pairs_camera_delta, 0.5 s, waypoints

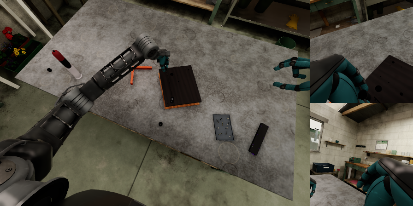R 429 -93 448, -58 -12 81, -10 -97 -22, 38, tips 15 20 124, 24 73 125, 7 74 125, -10 40 66. L 55 -197 711, 23 56 80, -28 82 -50, 15, tips 14 -27 124, 23 -57 125, 6 -57 125, -10 -43 56. Base. Camera 736, 0 -36 -93

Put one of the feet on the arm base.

R: position x=+0 y=+0 z=+0 rotation rx=+0.0 ry=-0.1 rz=+0.0 grip=-1 thumb thumb_x=+0 thumb_y=+0 thumb_z=+0 index index_x=+0 index_y=+1 index_z=+0 middle middle_x=+0 middle_y=+0 middle_z=+0 ring ring_x=+0 ring_y=+0 ring_z=+0 | L: position x=-14 y=-27 z=+52 rotation rx=+13.2 ry=-7.6 rz=+11.1 grip=-15 thumb thumb_x=+1 thumb_y=-13 thumb_z=-4 index index_x=-2 index_y=+10 index_z=-4 middle middle_x=+0 middle_y=+4 middle_z=-2 ring ring_x=+0 ring_y=+1 ring_z=+0
